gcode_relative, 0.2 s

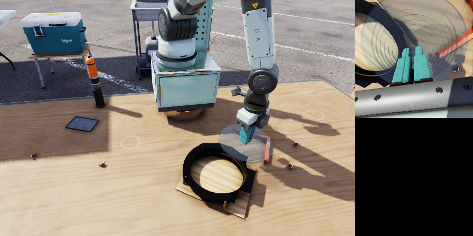R 354 139 109, 0 1 -100, -45 89 1, 9. Camera 814 -186 591, -77 16 -62, 18 98 2

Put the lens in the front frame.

G91 G1 X21.6 Y-38.0 Z-2.5 A-0.1 B0.0 C9.2 S0.4
